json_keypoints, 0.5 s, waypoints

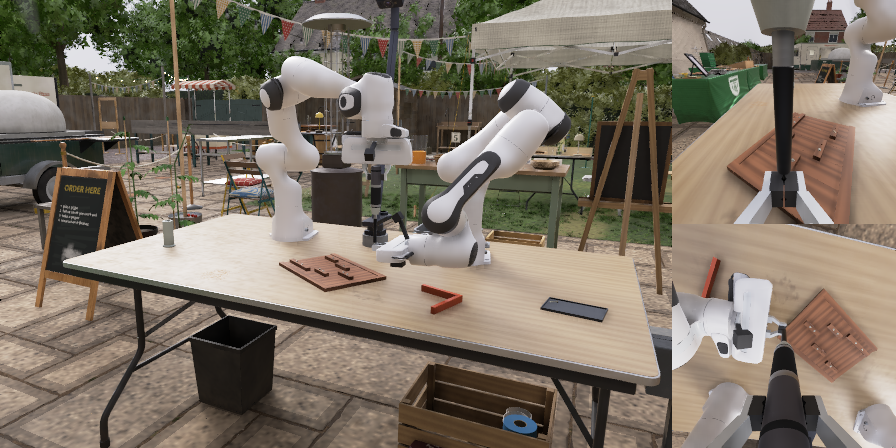R 449 183 332, 2 0 -100, 18 -98 0, 30. L 450 191 121, 0 -100 -5, -100 0 0, 1. Camera 1811 738 511, -87 -44 -21, -45 89 0
{"right": {"points": [446.9, 182.6, 452.0, 444.4, 207.2, 332.0, 453.4, 158.4, 332.1]}, "left": {"points": [450.5, 311.1, 127.6, 439.6, 191.3, 121.5, 460.6, 191.2, 121.5]}}

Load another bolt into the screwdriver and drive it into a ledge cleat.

{"right": {"points": [447.4, 183.4, 451.9, 452.9, 192.4, 332.0, 445.4, 173.9, 331.9]}, "left": {"points": [450.1, 310.4, 127.9, 439.7, 190.6, 121.7, 459.7, 190.5, 121.8]}}
